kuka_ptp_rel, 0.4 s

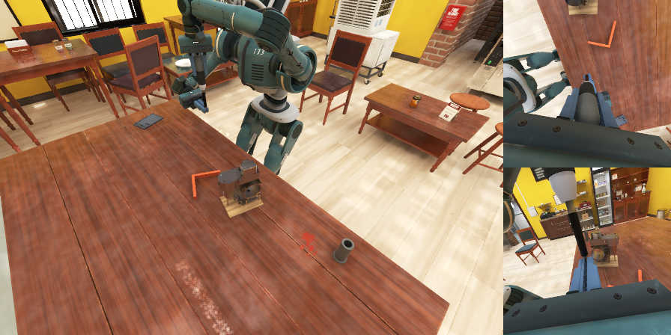R joints 27 39 -37 119 -73 50 -52, 373 -3 266, 0 99 -16, 100 0 0, 3. L joints 128 15 -94 92 -54 96 138, 374 7 430, 1 2 -100, 87 -50 0, 30. Torso joints 400. Base. Camera 802 780 766, -48 -53 -70, -75 66 1

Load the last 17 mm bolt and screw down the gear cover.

R: PTP_REL {A1 -0.16, A2 0.40, A3 0.27, A4 0.43, A5 0.22, A6 0.00, A7 0.13}
R: GRIP(0.0)
L: GRIP(0.4)
